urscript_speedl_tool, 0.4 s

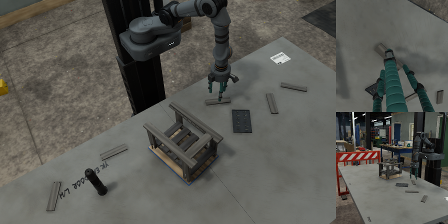R 183 1176 995, -1 100 0, -9 0 100, 72. Base. Camera 1242, -7 80 60, 100 8 0

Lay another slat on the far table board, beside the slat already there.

speedl(in_tool([-0.003, 0.005, 0.012, 0.00, 0.00, 0.00]), a=5)
rq_move(111)
set_base([0.000, 0.000, 0.000])
